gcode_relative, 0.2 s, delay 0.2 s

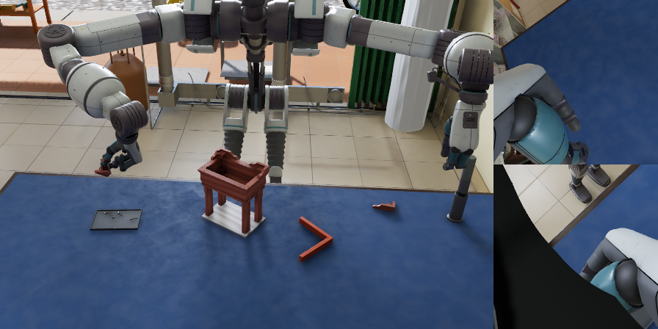R 541 -437 903, -3 -79 -62, -41 57 -71, 0, tips 22 46 153, 25 69 155, 9 56 78. L 713 545 1084, -40 -2 -92, -92 -2 40, 8, tips 22 -38 153, 23 -78 155, 9 -55 93. Base. Camera 1868 103 1803, -83 -6 -55, -7 100 0

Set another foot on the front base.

T1 G91 G1 X5.8 Y22.9 Z8.3 A-1.5 B-7.5 C-11.2 S0.4
T2 G91 G1 X0.0 Y0.0 Z0.0 A0.0 B0.0 C0.0 S8.0
